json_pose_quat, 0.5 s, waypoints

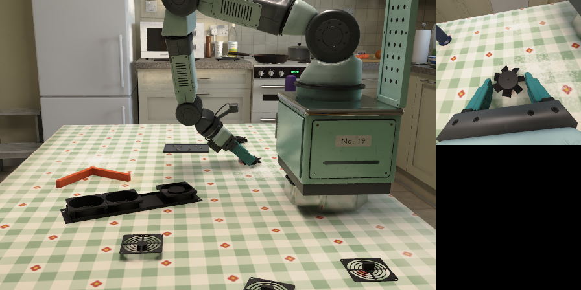R 150 -282 24, -76 -8 -65, -11 99 0, 69. Camera 362 1009 400, -10 -96 -25, -100 10 1
{"arm": {"position": [0.150, -0.282, 0.024], "rotation": [0.418, 0.049, -0.907, 0.021], "gripper": 0.069}}

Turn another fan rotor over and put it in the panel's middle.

{"arm": {"position": [0.152, -0.281, 0.048], "rotation": [0.224, 0.052, -0.973, 0.012], "gripper": 0.067}}
